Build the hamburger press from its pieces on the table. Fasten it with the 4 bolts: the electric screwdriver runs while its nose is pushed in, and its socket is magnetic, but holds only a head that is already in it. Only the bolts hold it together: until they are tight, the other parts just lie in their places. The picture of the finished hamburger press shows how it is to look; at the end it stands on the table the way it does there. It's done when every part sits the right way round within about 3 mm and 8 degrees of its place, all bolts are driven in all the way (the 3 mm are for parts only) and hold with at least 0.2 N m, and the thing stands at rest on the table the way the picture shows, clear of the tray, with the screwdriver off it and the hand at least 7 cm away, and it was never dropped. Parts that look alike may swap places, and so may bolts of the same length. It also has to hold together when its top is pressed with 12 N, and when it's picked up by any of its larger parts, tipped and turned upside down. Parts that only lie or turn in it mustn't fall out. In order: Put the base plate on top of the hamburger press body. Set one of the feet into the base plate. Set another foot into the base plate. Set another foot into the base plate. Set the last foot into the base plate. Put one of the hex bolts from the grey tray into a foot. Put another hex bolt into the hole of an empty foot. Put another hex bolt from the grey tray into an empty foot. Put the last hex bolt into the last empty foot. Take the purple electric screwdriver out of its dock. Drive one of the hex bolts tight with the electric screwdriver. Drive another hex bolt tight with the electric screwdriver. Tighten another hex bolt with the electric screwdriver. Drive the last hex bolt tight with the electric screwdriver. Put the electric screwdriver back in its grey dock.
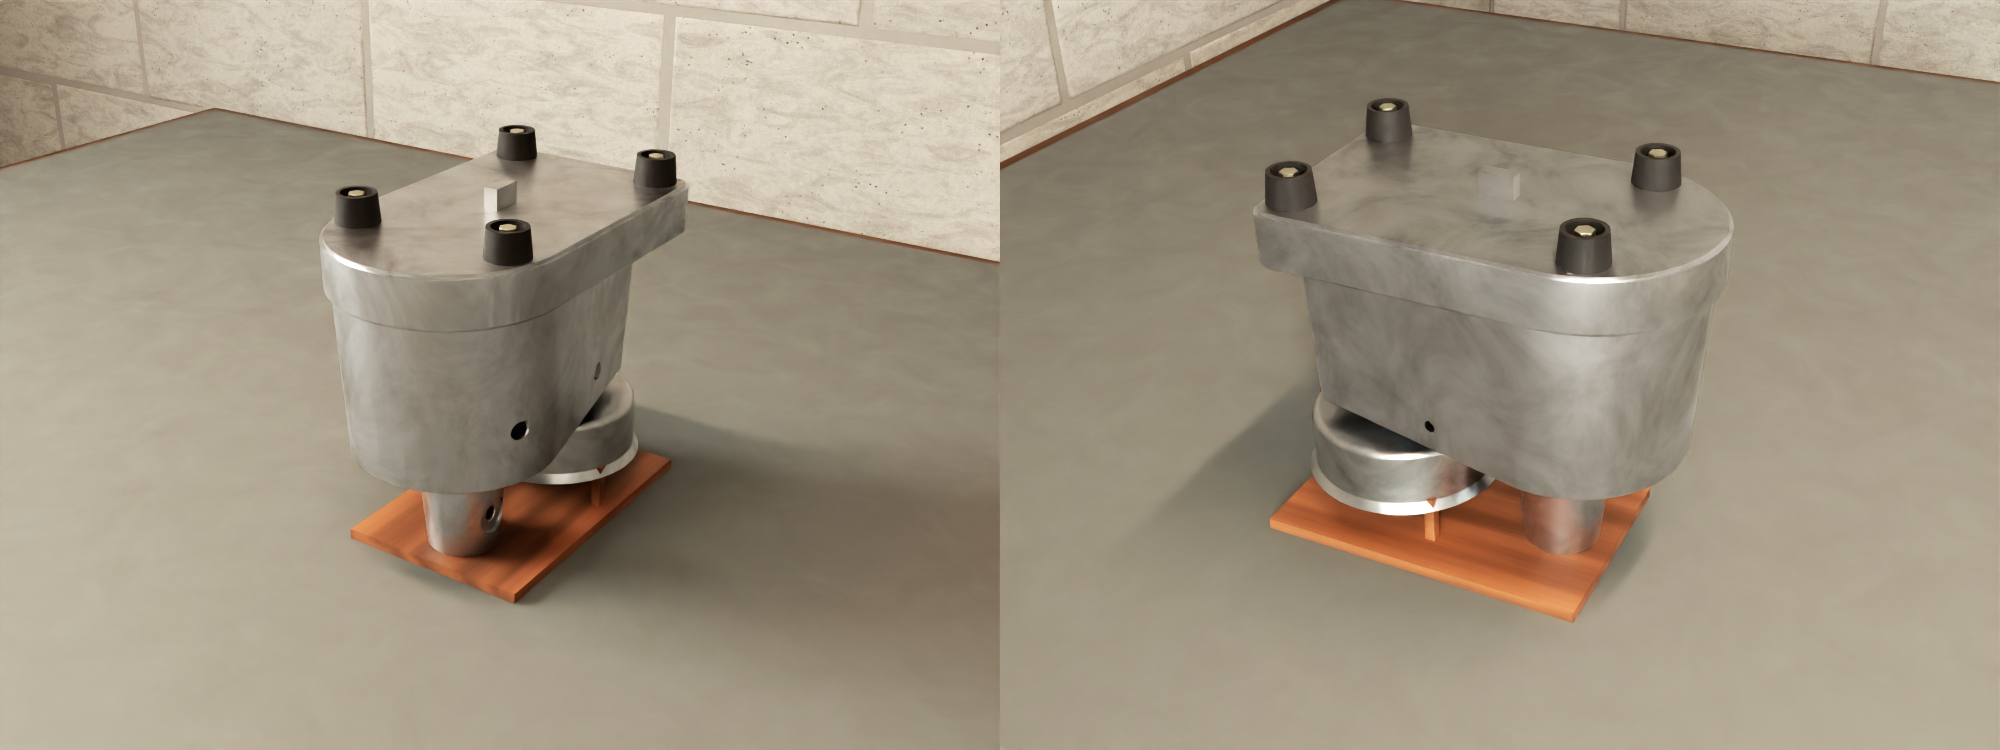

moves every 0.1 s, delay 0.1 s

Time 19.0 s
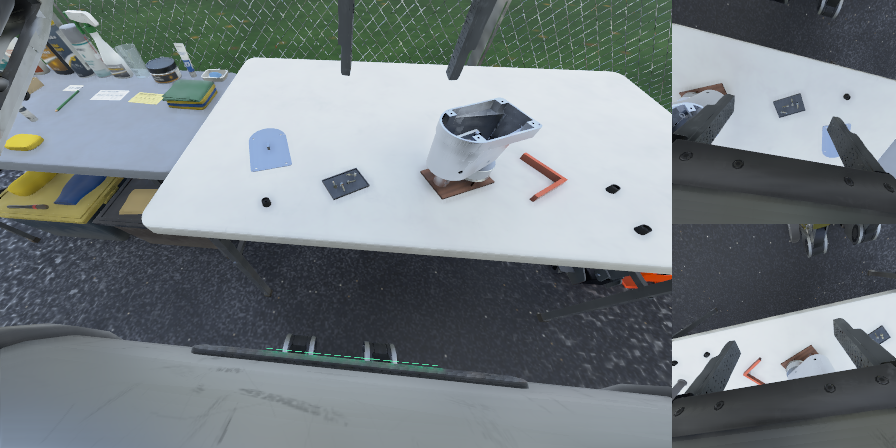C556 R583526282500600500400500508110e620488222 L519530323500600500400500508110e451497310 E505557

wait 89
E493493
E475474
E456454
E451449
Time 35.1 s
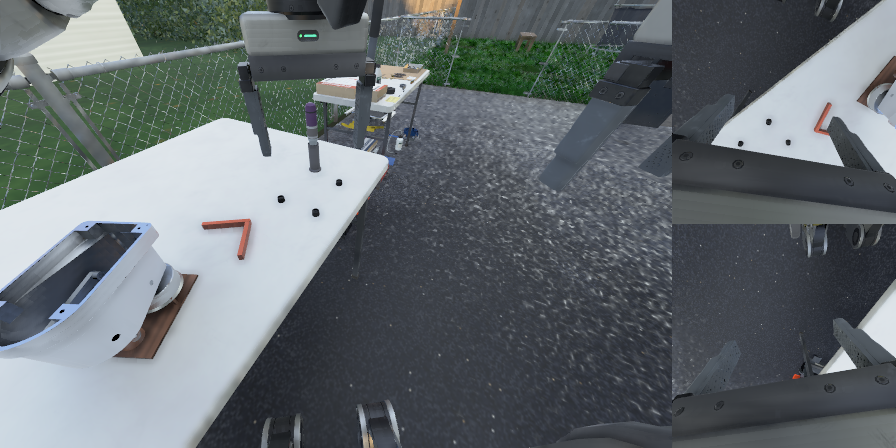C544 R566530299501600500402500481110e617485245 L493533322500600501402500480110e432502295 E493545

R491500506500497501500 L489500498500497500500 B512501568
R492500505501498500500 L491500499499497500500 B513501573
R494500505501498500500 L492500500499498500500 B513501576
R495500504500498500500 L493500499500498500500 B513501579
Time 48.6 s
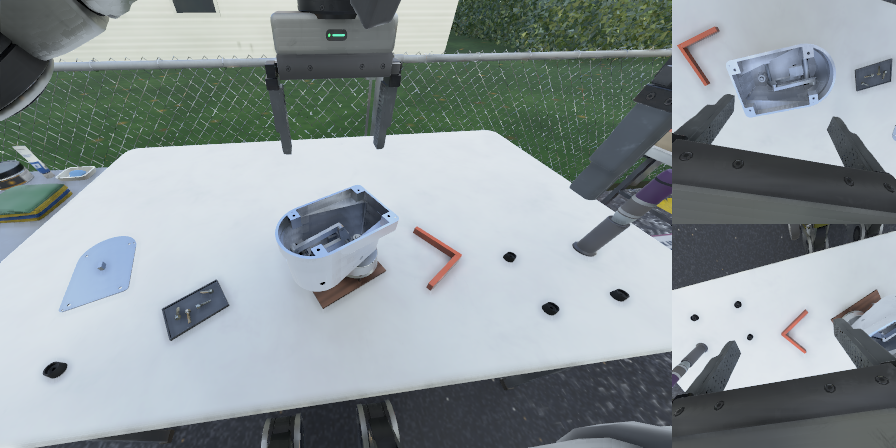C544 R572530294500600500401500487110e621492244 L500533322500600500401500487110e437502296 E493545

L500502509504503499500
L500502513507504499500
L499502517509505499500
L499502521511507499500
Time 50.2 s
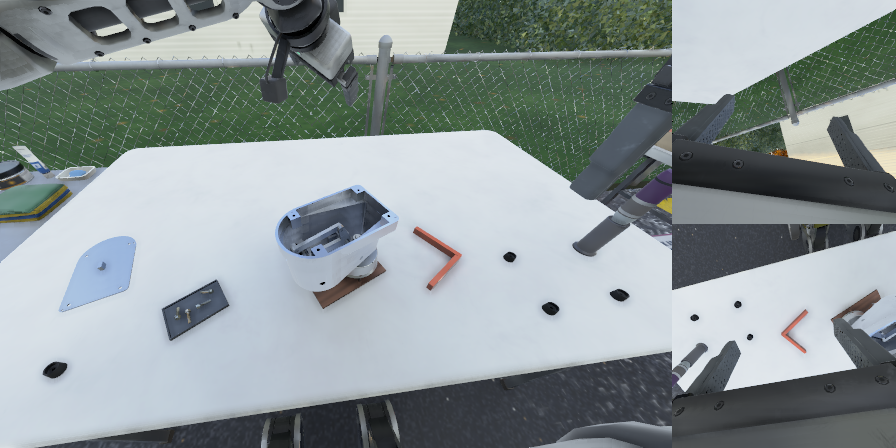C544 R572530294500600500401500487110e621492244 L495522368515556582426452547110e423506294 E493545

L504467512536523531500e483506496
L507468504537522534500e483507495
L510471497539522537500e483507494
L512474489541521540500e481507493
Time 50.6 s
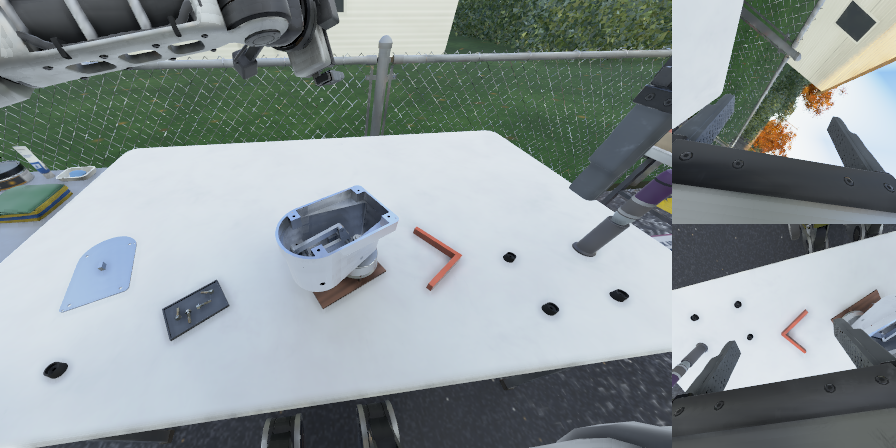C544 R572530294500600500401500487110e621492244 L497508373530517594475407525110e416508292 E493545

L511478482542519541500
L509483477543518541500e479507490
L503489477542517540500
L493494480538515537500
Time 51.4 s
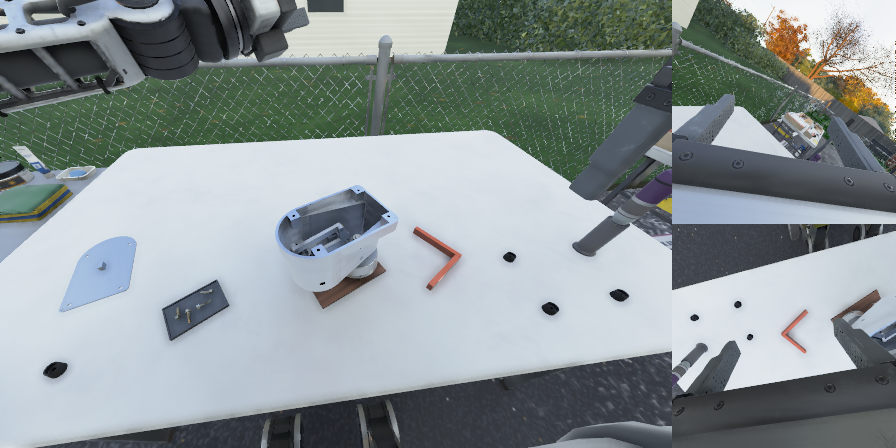C544 R572530294500600500401500487110e621492244 L495497360578487562555467423110e397513280 E493545

L447509501510504522500
L442512500506502521500
L437514499503501520500e482504477
L434517496501501519500
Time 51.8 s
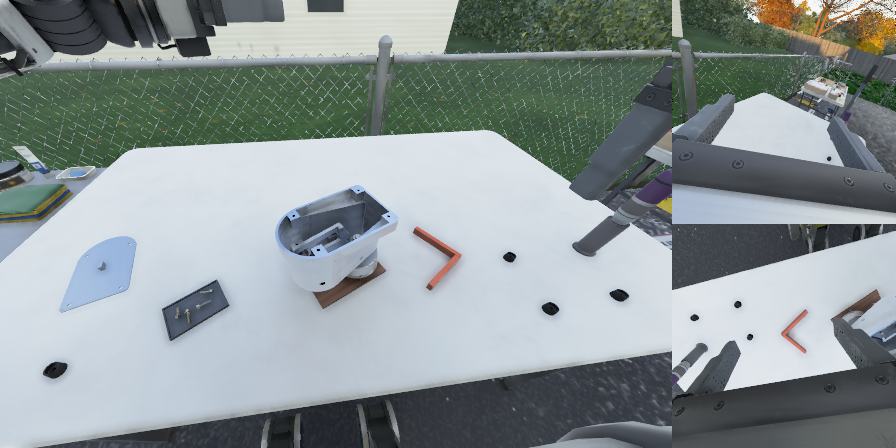C544 R572530294500600500401500487110e621492244 L472502360583505556556500417110e387514270 E493545

L432521493498500519500
L432521488497499518500
L433522484495499517500e487506478
L434523481493499516500
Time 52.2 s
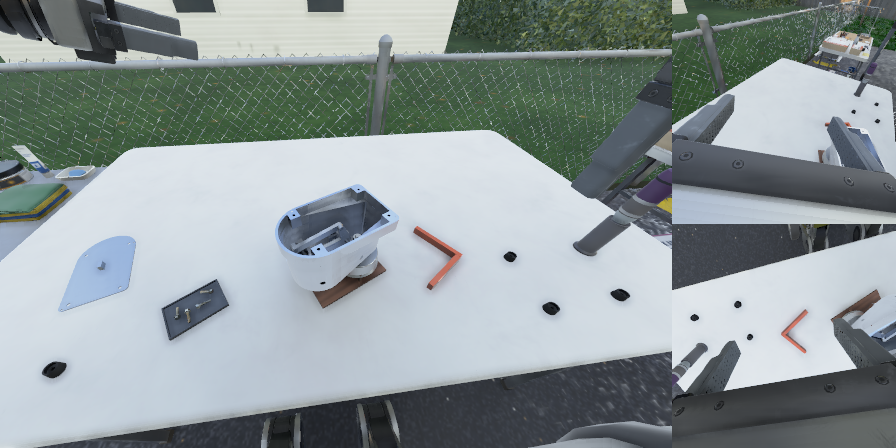C544 R572529294500600500401500487110e621492244 L442510356578529556554515417110e380515259 E493545

L436523478491499514500
L440522474491498513500
L443521471490498511500
L447520469490498509500
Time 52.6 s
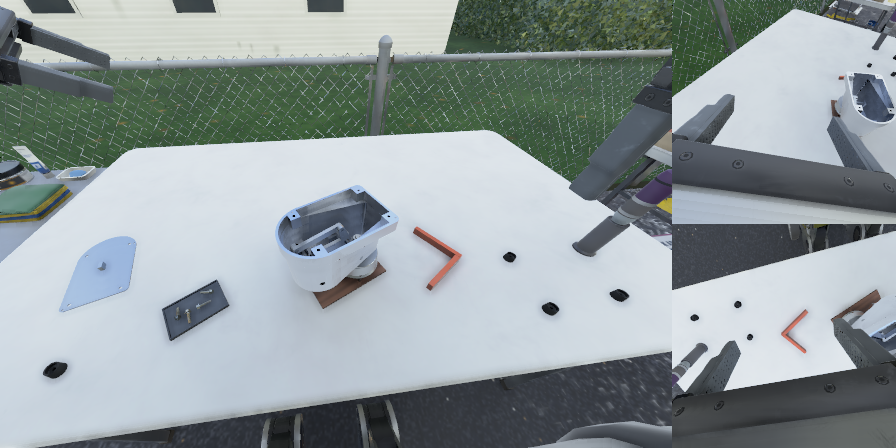C544 R572530294500600500401500487110e621492244 L414520346568551553552517417110e376518250 E493545

L453518469490498508500
L459516469490498507500
L463514470491499506500
L468512472491499504500
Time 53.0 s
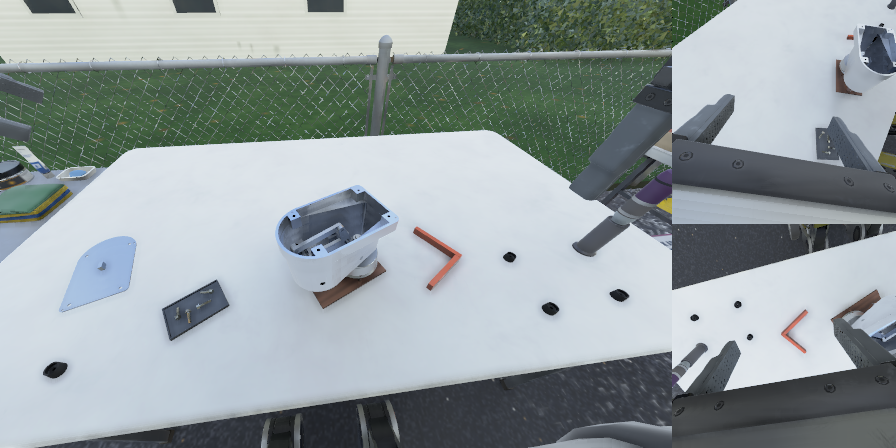C544 R572530294500600500401500487110e621492244 L393528333559566546553511416110e373520242 E493545

L473510474492499503500
L478509477493499503500
L483507481495499502500
L487505485496499501500
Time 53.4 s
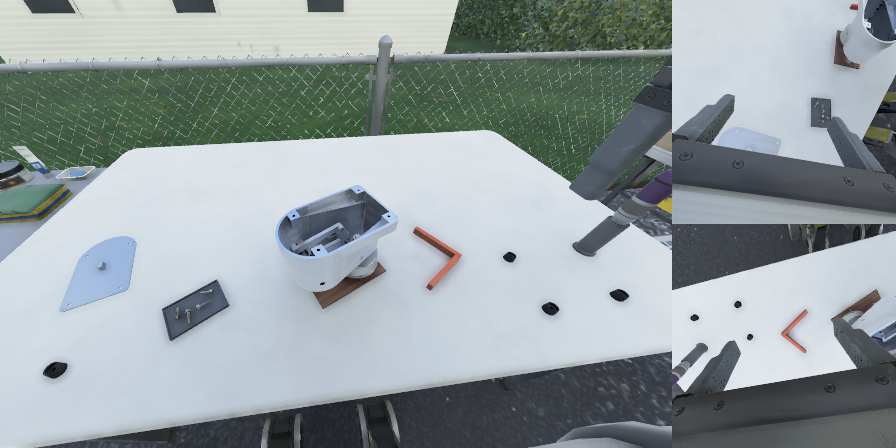C544 R572530294500600500401500487110e621492244 L380533321555574539554504416110e372521237 E493545

L491503489497500501500
L495502494498500501500
hold
hold
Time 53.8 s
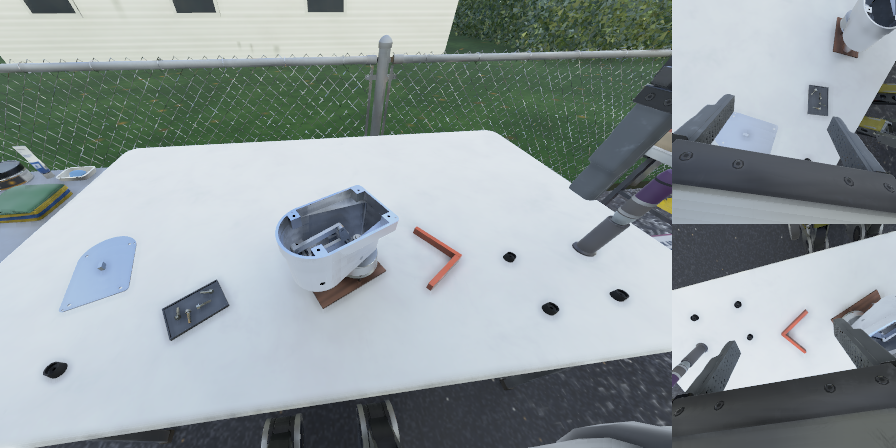C544 R572530294500600500401500487110e621492244 L376534316553577536555501417110e372522235 E493545

hold
hold
L500500500
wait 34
L500501500500500500497
L500503500499502501500
L500506500498505502491
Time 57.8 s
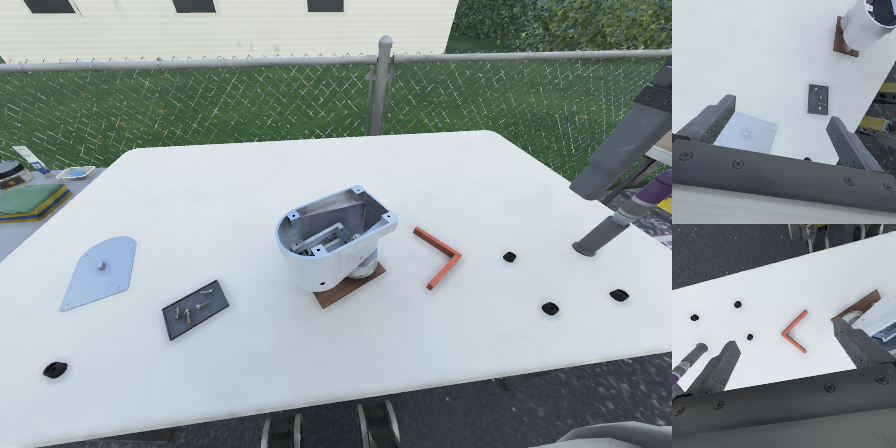C544 R572530294500600500401500487110e621492244 L376535316553577535555501416107e372522235 E493545

L499514501497510506500
L497522502496516509488
L496529504495522512500
L494536504495525515487
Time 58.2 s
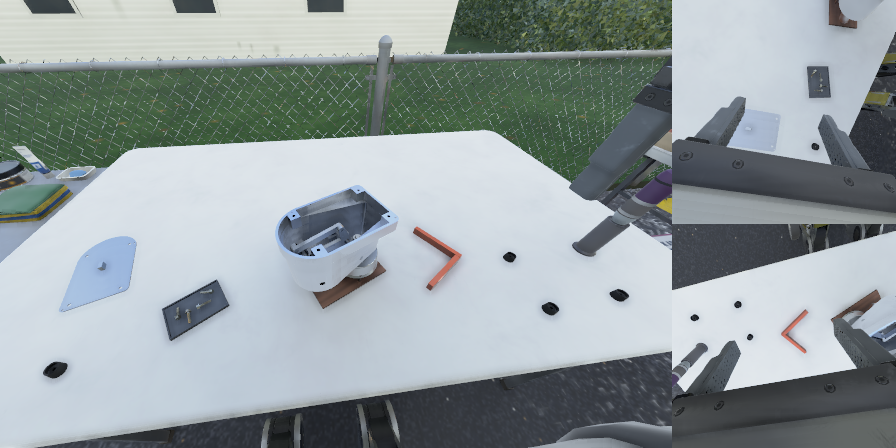C544 R572530294500600500401500487110e621492244 L375542316550584521538501407086e373521240 E493545

L492539505497528516500
L490539506498530515489
L489538507500531514500
L488537508502531513489
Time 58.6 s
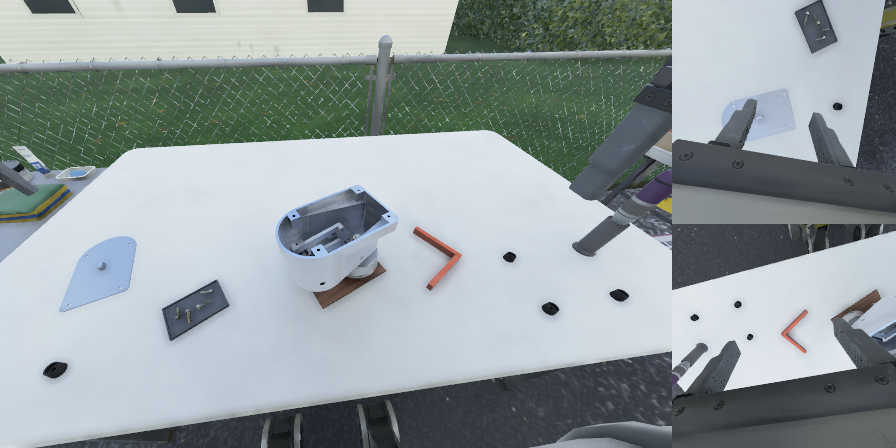C544 R572530294500600500401500487110e621492244 L371559319534594498495500400062e376521252 E493545

L487535508503531512500
L487534509504531511489
L487535510506532510500
L487536511507532509491
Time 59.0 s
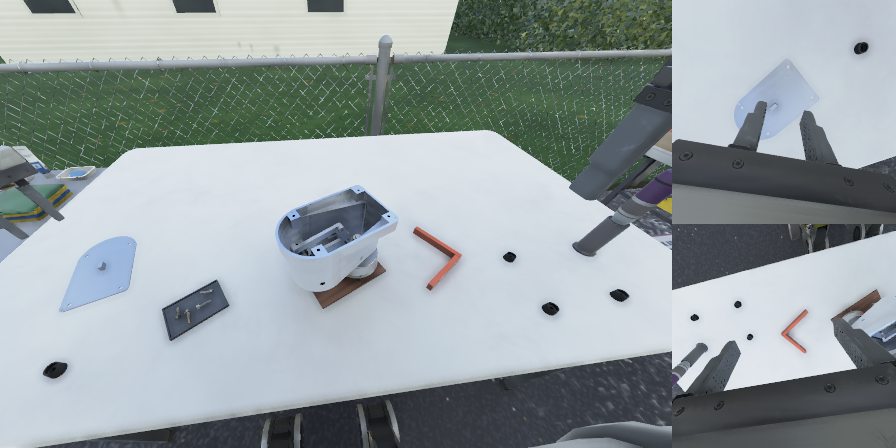C544 R572530294500600500401500487110e621492244 L366574322514599492450500413040e378524258 E493545

L488535511506530507500
L489534511506528506495
L491532509505523504500
L493528506504517503500
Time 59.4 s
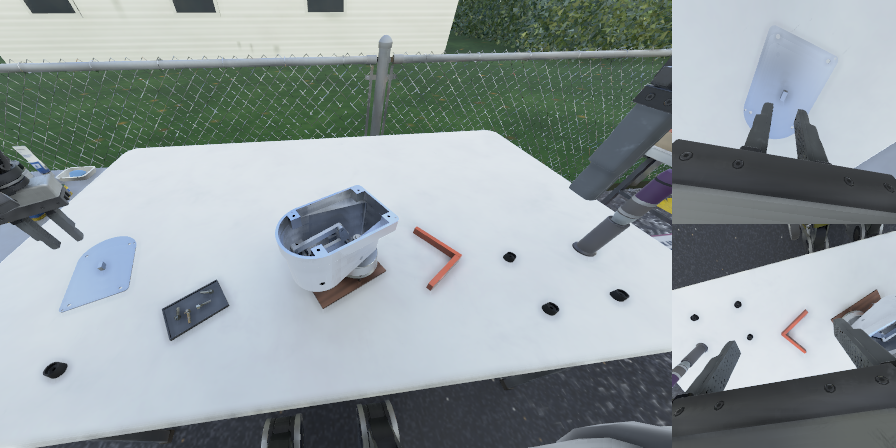C544 R572530294500600500401500487110e621492244 L361590327501600497417499444026e379529259 E493545

L495520504503510502500
L498512502501505501500
L499505500
hold
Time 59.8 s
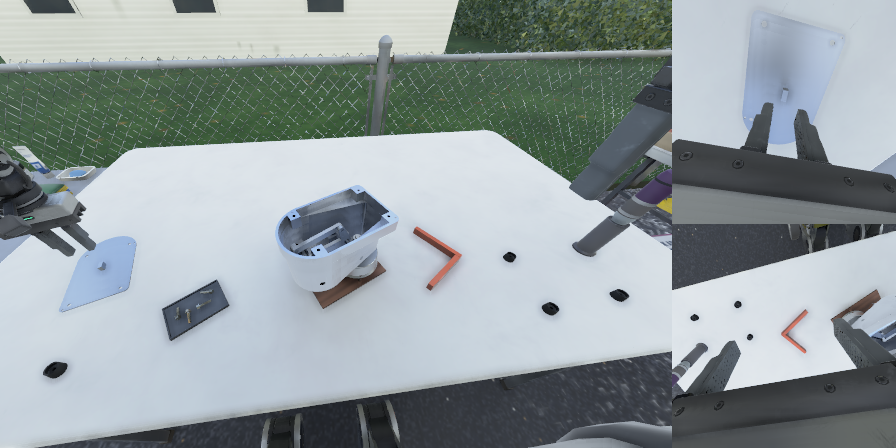C544 R572530294500600500401500487110e621492244 L359598328499600500410499456026e379532260 E493545

hold
hold
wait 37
L500501500500500500503
L500504500
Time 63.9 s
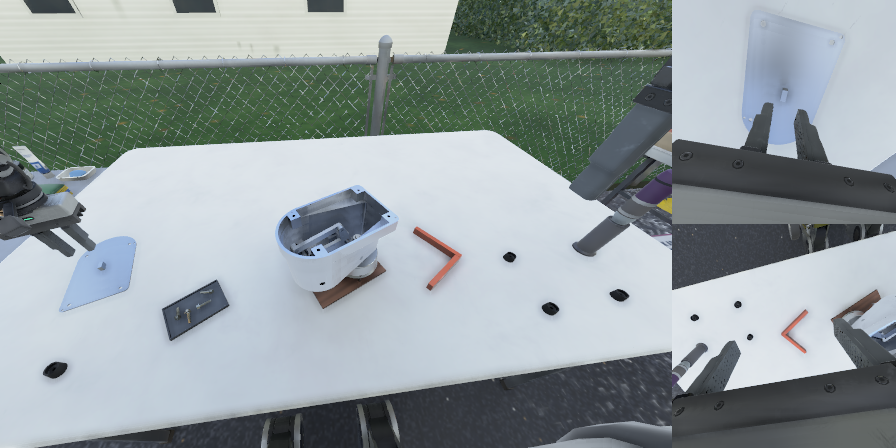C544 R572530294500600500401500487110e621492244 L359598328499600500411499455027e379532260 E493545

L500508500500500500493
L500516500
L499524500
L499525501501500499500
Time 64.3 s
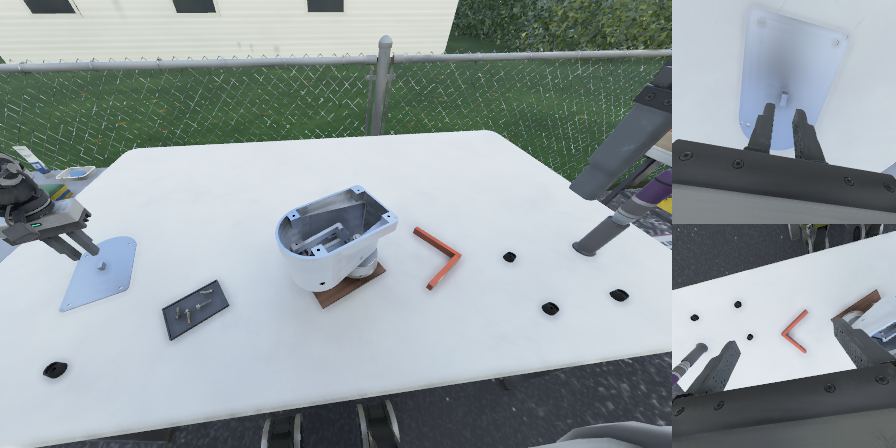C544 R572530294500600500401500487110e621492244 L359603328499600500411499455022e379534260 E493545

L500521500
L500516500500500500500
L500512500
L500509500
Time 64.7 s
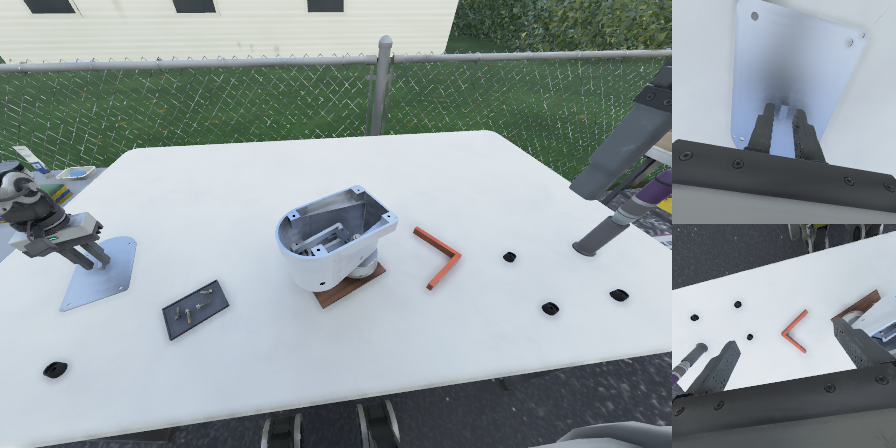C544 R572530294500600500401500487110e621492244 L358612328500600500411500455022e381538262 E493545

L500505500
L500503500
hold
hold
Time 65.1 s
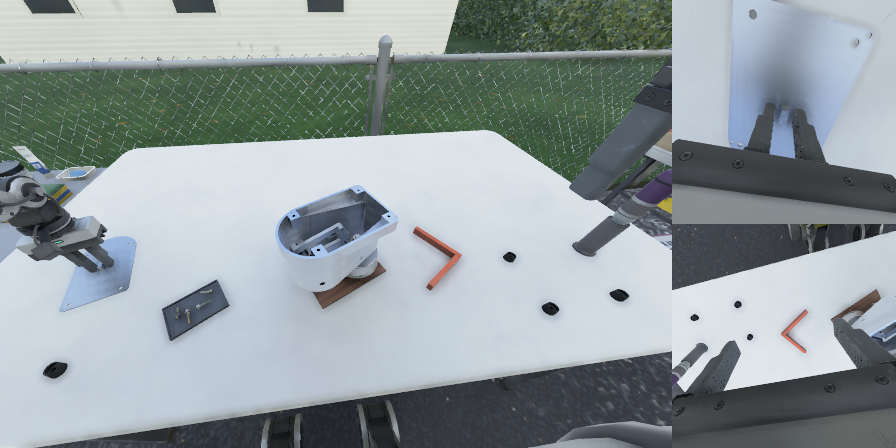C544 R572530294500600500401500487110e621492244 L358614328500600500411500455022e381539263 E493545

L500500500500500500478
hold
hold
hold
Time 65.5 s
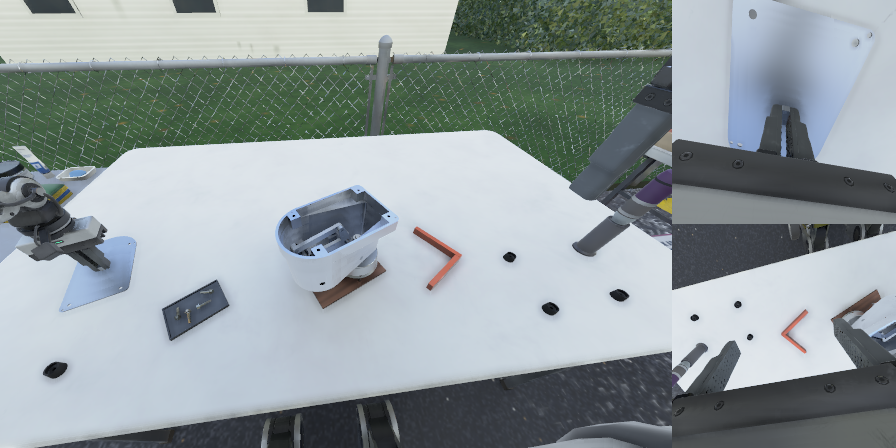C544 R572530294500600500401500487110e621492244 L359614328500600500411500455007e381539263 E493545

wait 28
L500499500
L500497500
L500494500
L501486500
L502476501500499500500
L506467503500496500500
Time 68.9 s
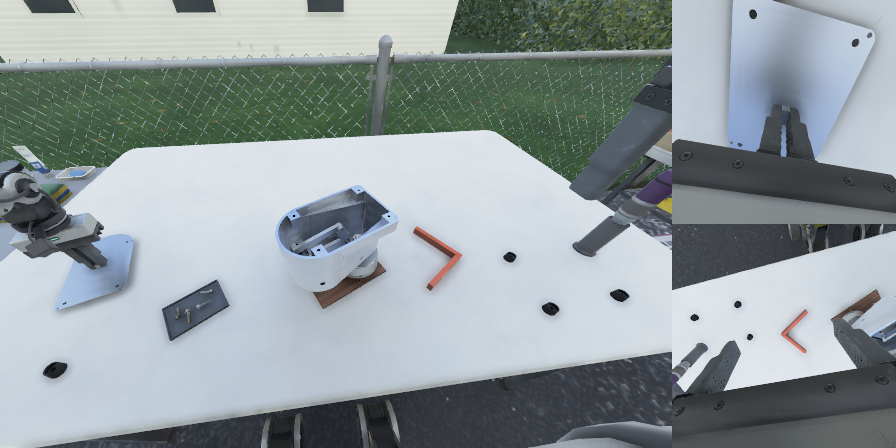C544 R572530294500600500401500487110e621492244 L359610328499600500411499455007e381538262 E493545

L512462504500493500500
L518460505501490500500
L524461507501487500500
L530464509500485500500
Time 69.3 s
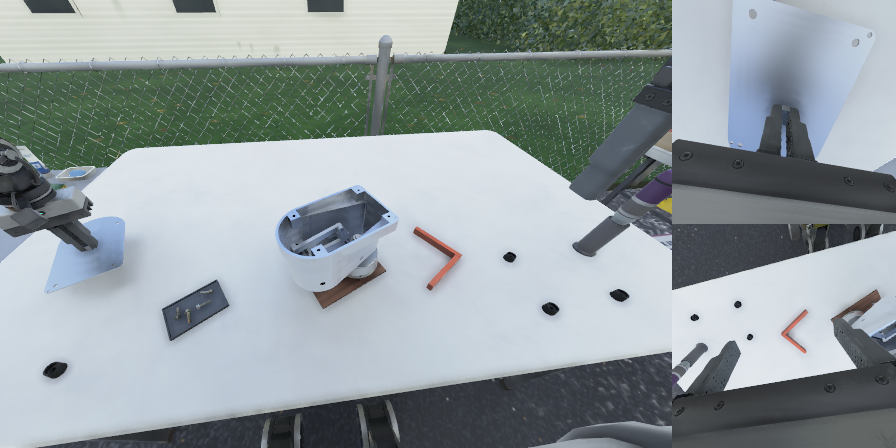C544 R572530294500600500401500487110e621492244 L365594330499600501417500444007e379532260 E493545

L535468510499484500500e503486507
L538473511500483499500
L541476512500483499500
L542479512500483500500
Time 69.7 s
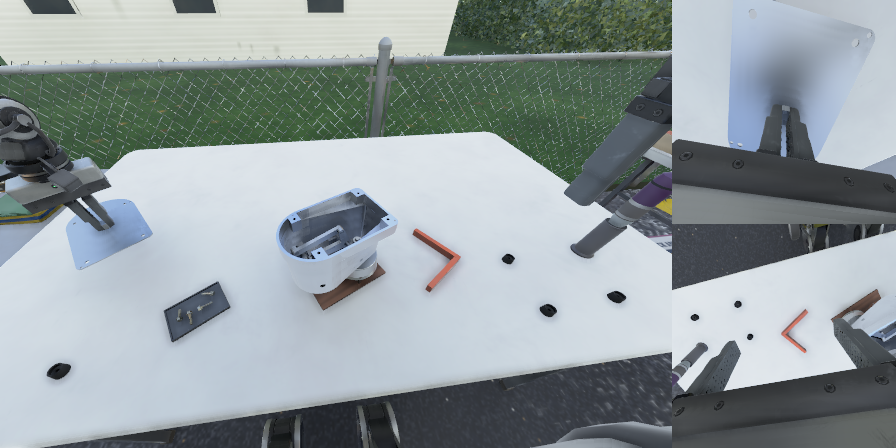C544 R572531295500600500401500487110e621493245 L380583335499600500434500425007e380528262 E493545

L544480513500483500500
L544482512500483500500
L545484512500483500500e514490518
L546485512500483500500
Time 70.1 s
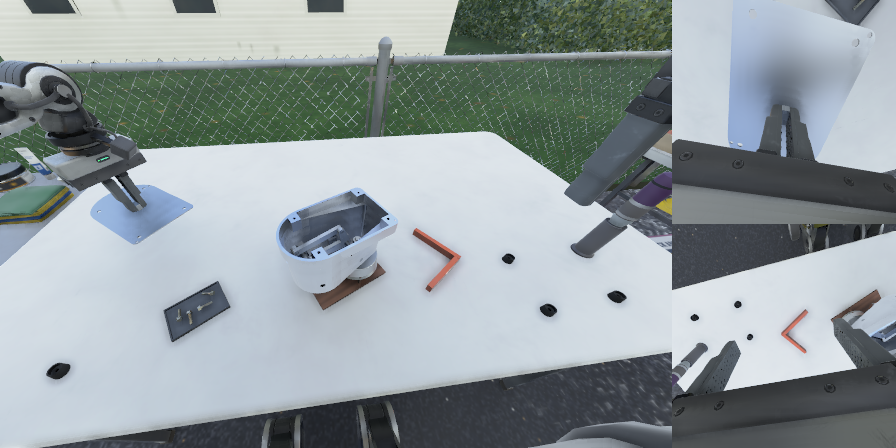C544 R572531294500600500401500487110e621493244 L399574340499600500455500411007e384525269 E493545

L546484512500482500500
L546485512501482499500
L546487511501483499500
L546487512500483500500
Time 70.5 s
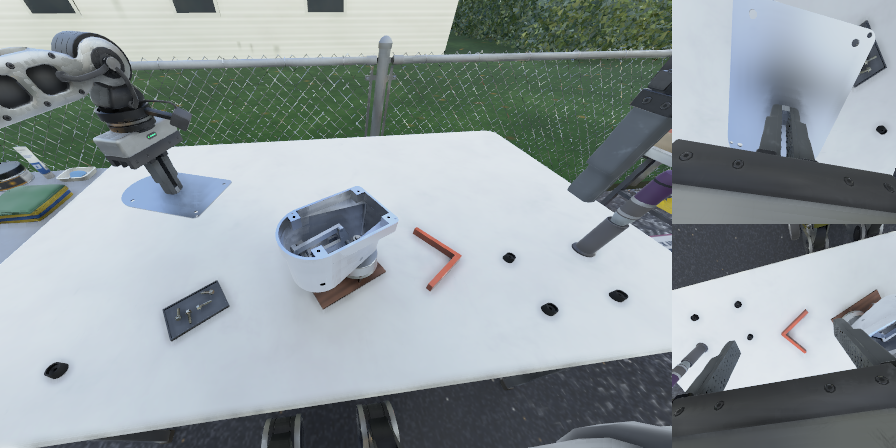C544 R572530294500600500401500487110e621492244 L419568346500600500481500402007e392521278 E493545

L546487512500483500500
L546488511500483500500
L546489510500483500500e531490518
L546489510500484500500
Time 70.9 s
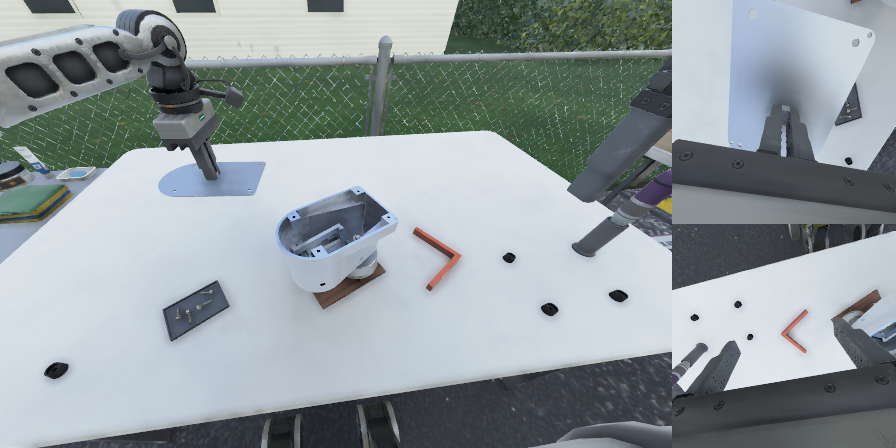C544 R572530294500600500401500487110e621492244 L440563351500600500507500400007e404518287 E493545

L546489510501484500500
L547490508501483500500
L547491506500483500500
L547492503500484500500
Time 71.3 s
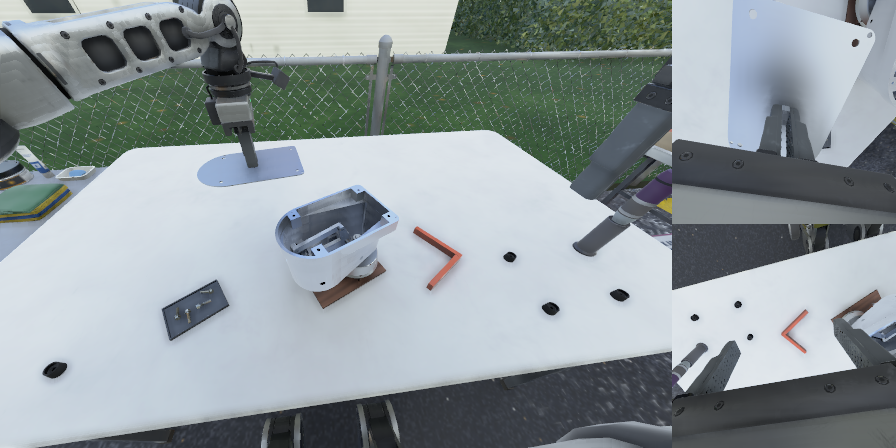C544 R572530294500600500401500487110e621492244 L460558355500600500532500405007e419514294 E493545

L547493500501485500500
L541495497501488500500
L533497495500492500500
L522499494500495499500
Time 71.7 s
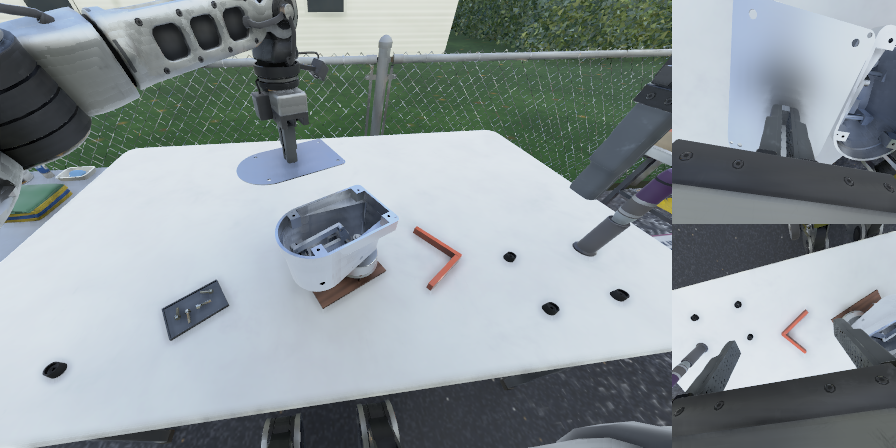C544 R572530294500600500401500487110e621492244 L479556355499600500551501414007e434512298 E493545

L513499494
L506499496500499500500
L502499498
hold
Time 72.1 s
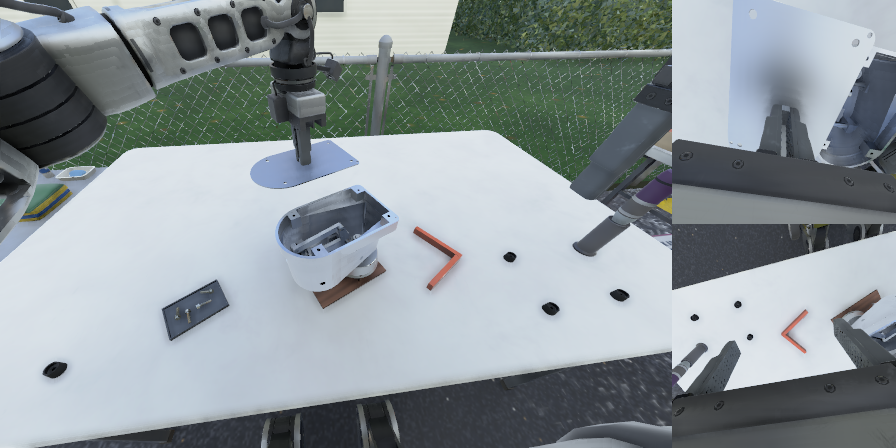C544 R572530294500600500401500487110e621492244 L484556353500600500554500416007e438512299 E493545

hold
hold
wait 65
L501499498
L503500494
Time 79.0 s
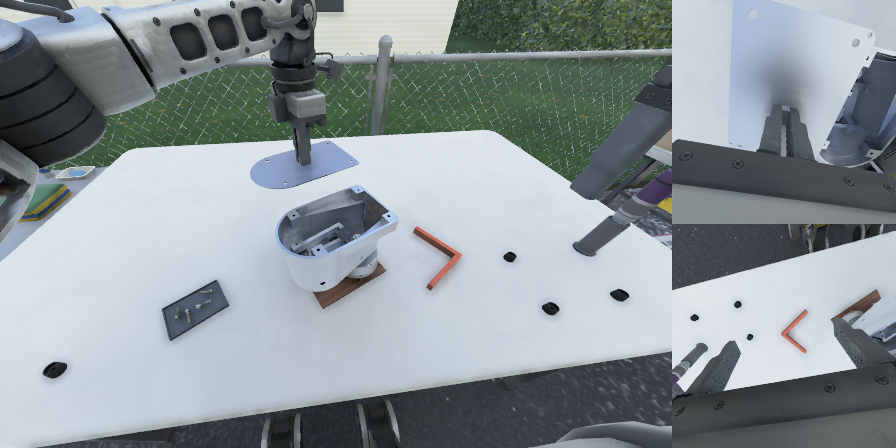C544 R572530294500600500401500487110e621492244 L484556353500600500554500416007e438512299 E493545

L507501487
L512503479
L516504471
L517505466
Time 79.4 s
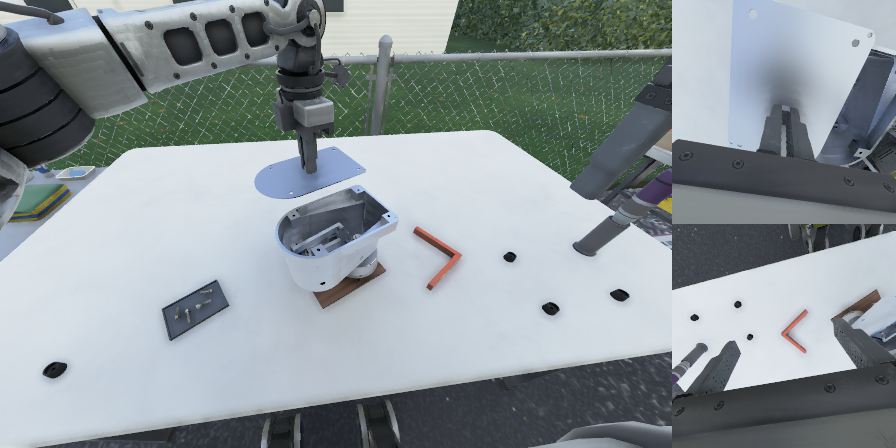C544 R572530294500600500401500487110e621492244 L488558346500600500554501416007e435512298 E493545

L518506465
L518506466
L517506469
L515506473
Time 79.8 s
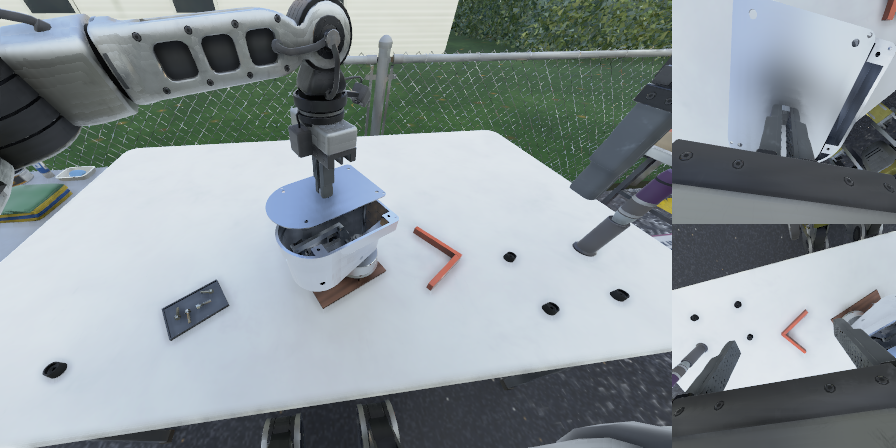C544 R572530294500600500401500487110e621492244 L496561331500600501554501416007e432512298 E493545

L511507479e501499500
L506508488
L503507495
L501506498
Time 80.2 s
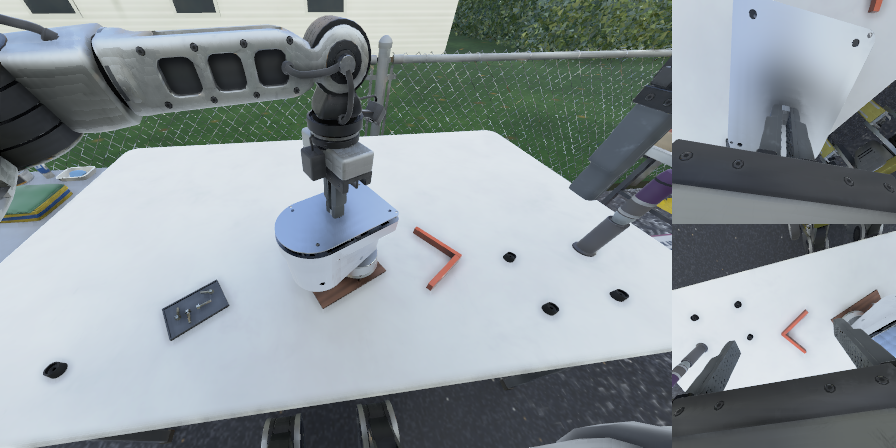C544 R572530294500600500401500487110e621492244 L500564324500600500554500416007e433512298 E493545

L500505500
hold
L500501501
hold
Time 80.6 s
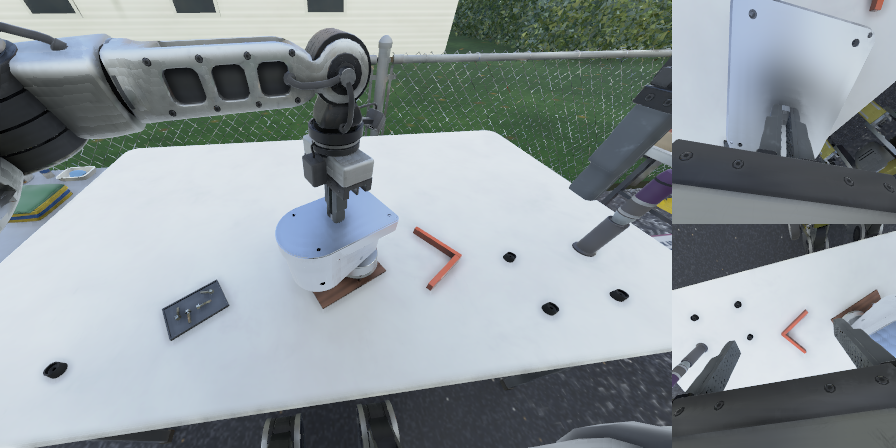C544 R572530294500600500401500487110e621492244 L501566323500600500554500416007e433513298 E493545

L500501500
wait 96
L500501499500500499519
hold
hold
hold
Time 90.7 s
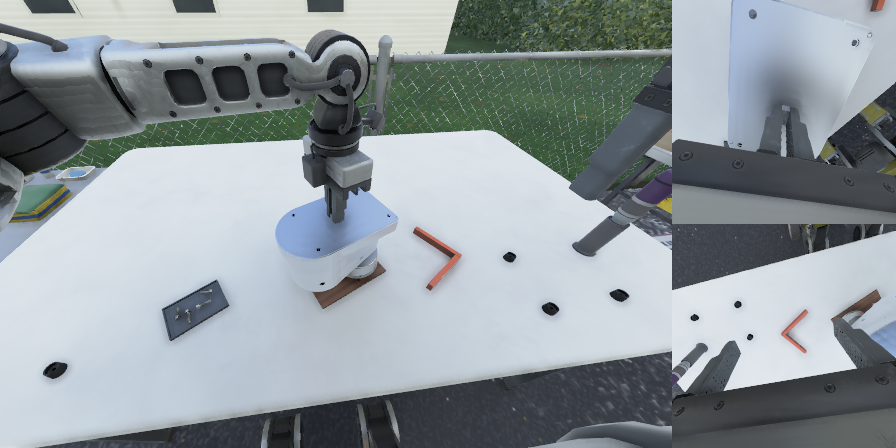C544 R572530294500600500401500487110e621492244 L500567324500600500554500416007e433513298 E493545

hold
hold
L500500501
hold
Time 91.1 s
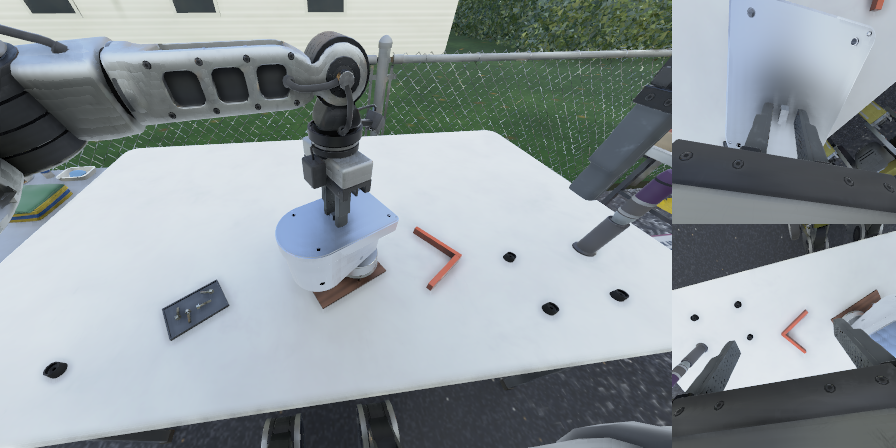C544 R572530294500600500401500487110e621492244 L500567323500600500554500416026e432514298 E493545

hold
L500497500
L499493500
L494488498501501499500
L488485496501503498504
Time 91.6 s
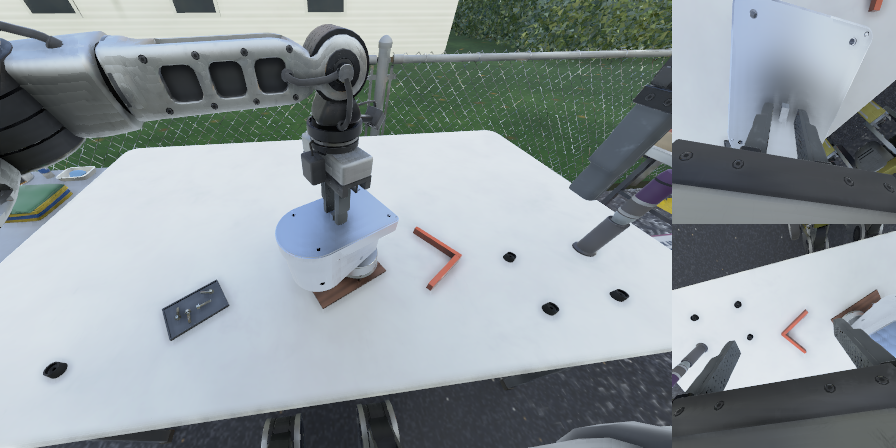C544 R572530294500600500401500487110e621492244 L500565323501600500554500416026e432513298 E493545

L479486493502505497500
L471490490502506497500
L463496488502506496500
L457502486502507495500
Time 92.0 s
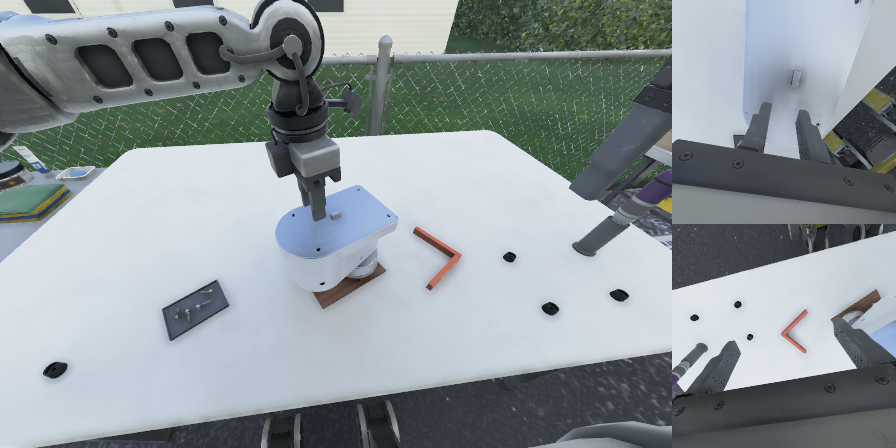C544 R572530294500600500401500487110e621492244 L490560320505600504547501412030e421511295 E493545

L455506485502507495500
L456509485502507495505
L457510485501507496500
L457510485501506496503e459511462
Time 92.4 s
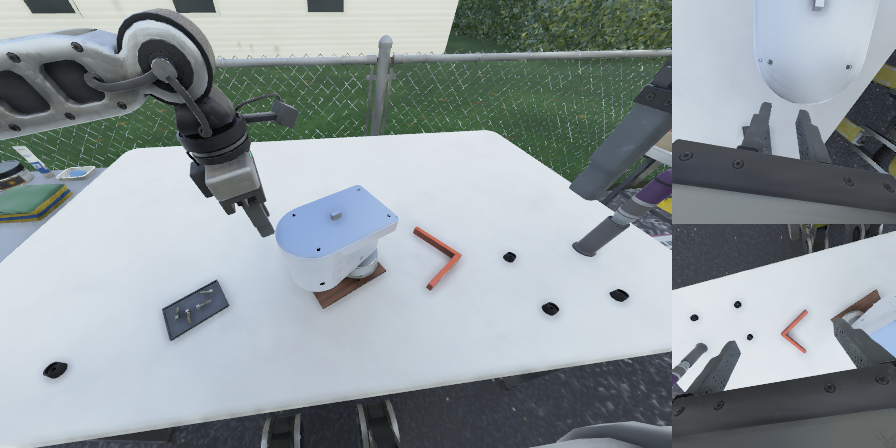C544 R572530294500600500401500487110e621492244 L470562313514599506538501407030e399516284 E493545

L456510485501506496500
L454511484501506496504
L455513485501506495500
L457514485501506495500
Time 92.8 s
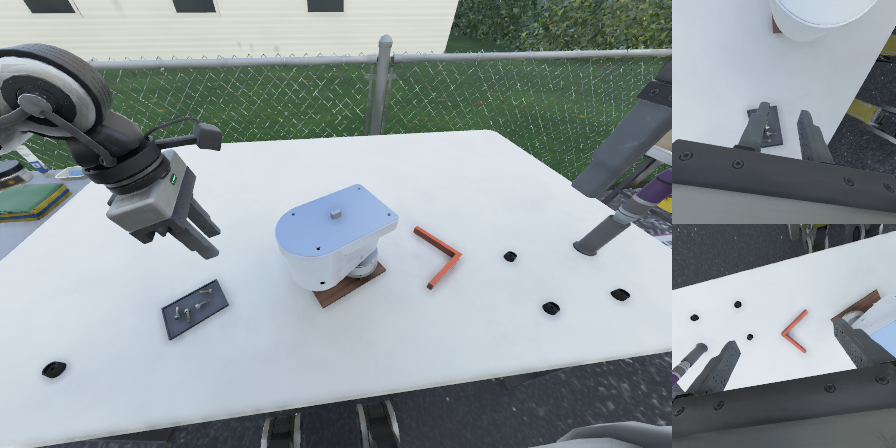C544 R572529294500600500401500487110e621492244 L451567306521598507529501404034e382522265 E493545

L457514485501506496500
L456513484501506496503
L456513485501506496500
L456513486500506496500
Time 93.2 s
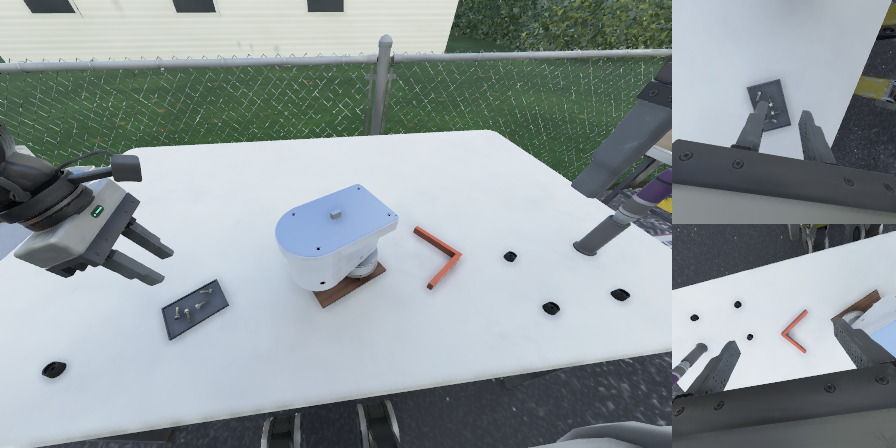C544 R572529294500600500401500487110e621492244 L431573299528596507520501402037e373527242 E493545

L456514485500507496500
L456515484500507496500
L457515484501506496500
L458515484500506495503
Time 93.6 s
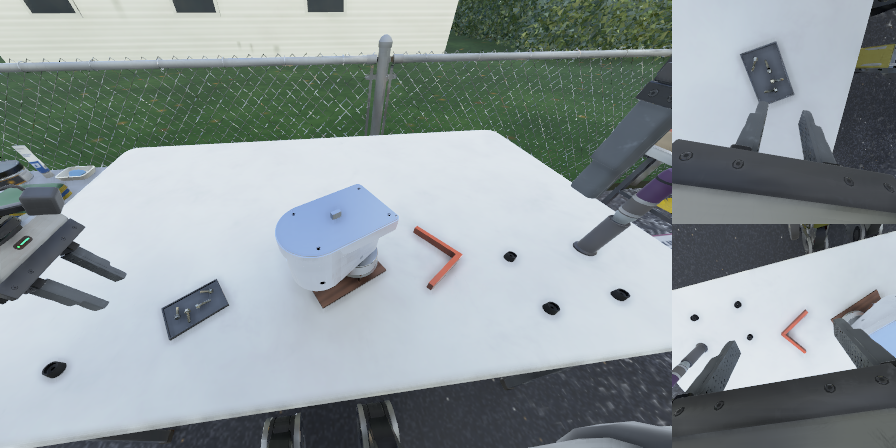C544 R572529294500600500401500487110e621492244 L412579293535593504510500401037e371529223 E493545

L457516484500506496500
L457517484500506496500
L457518483500506496500
L458519483500506496503
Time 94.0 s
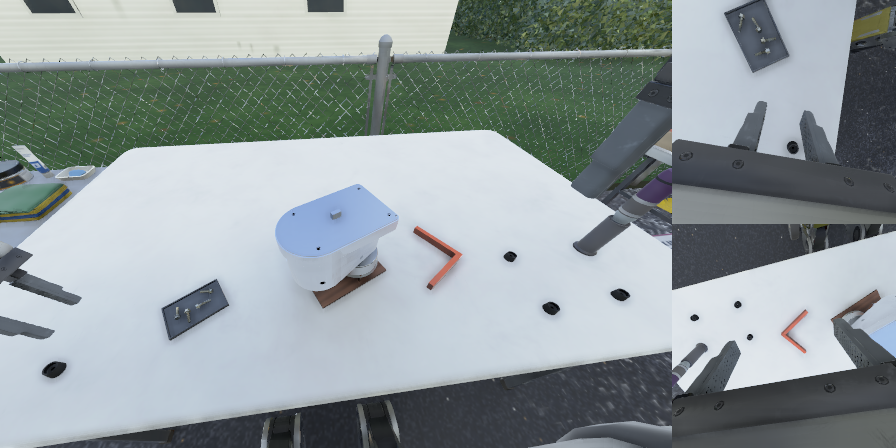C544 R572529294500600500401500487110e621492244 L393586285542591501502500400040e372528214 E493545

L461521483500506496500
L465523485500506496500
L472522487500505497500
L480520490500504498500
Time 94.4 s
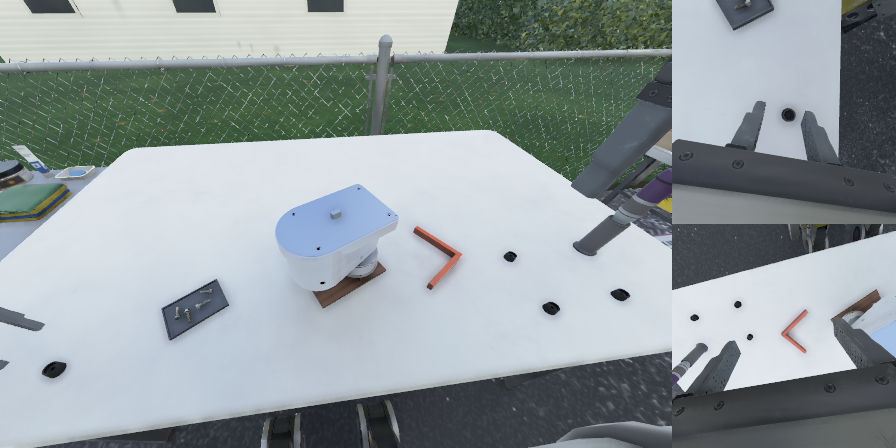C544 R572529294500600500401500487110e621492244 L377595278548588497493500400043e372528213 E493545

L488516493
L494510496
L498505499
L500501500500500500500
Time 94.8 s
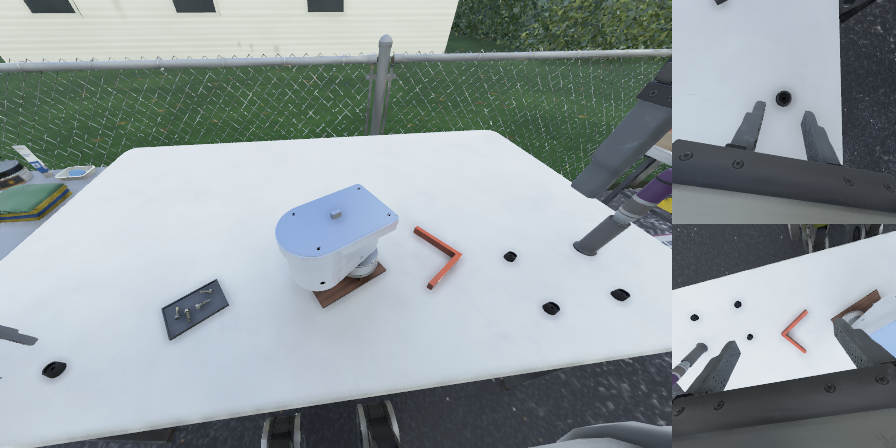C544 R572529294500600500401500487110e621492244 L372601275549587496490500400043e372529215 E493545

L500500500
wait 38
L501501500
L503505500
L506511499499500500496
